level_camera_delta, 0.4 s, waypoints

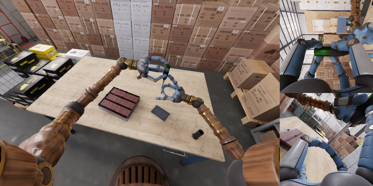R 162 565 514, -92 -19 34, 35 0 94, 0, tips 0 -7 162, 134 0 166, 1 8 162, -134 0 167. L 160 396 513, 97 1 -24, -18 70 -69, 41, tips 0 32 177, 31 1 177, -1 -29 177, -29 -1 177. Base. Head 0 50. Camera 835, 0 77 64, 100 0 0

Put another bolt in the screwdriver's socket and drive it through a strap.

R500498499t500500499i500500500m500498499r500500500 L500500500500500500485t497480489i468481480m519532479r532519479 B500500500 E499501
